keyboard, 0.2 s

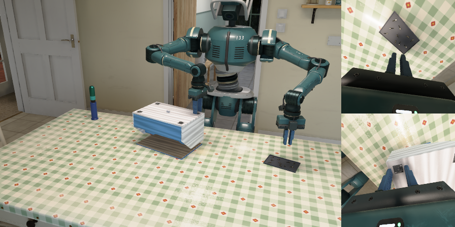R 136 556 1470, 1 100 0, -58 1 -82, 34. L 525 624 1247, 0 100 0, 100 0 -7, 12. Base. Camera 757, 0 36 93, 100 0 0

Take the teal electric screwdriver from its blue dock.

R> a3 r16 w2 j1 z28
